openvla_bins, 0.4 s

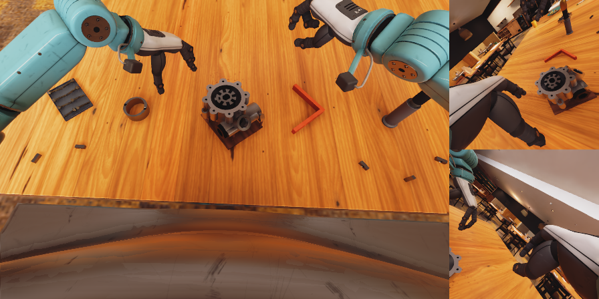R 150 -242 444, -31 -12 94, -44 -86 -25, 9, tips 15 30 124, 15 63 125, 6 44 74. L -119 -181 530, 7 45 89, -67 68 -29, 90, tips 15 6 124, 23 -97 127, 6 -100 126. Base. Head 3 66. Camera 593, 0 -40 -92

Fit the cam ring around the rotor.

128 128 128 128 128 128 23 128 128 128 128 128 128 128 128 128 78 127 140 131 147 182 242 128 128 128 128 128 128 128 128 128 128 128 128 128 128
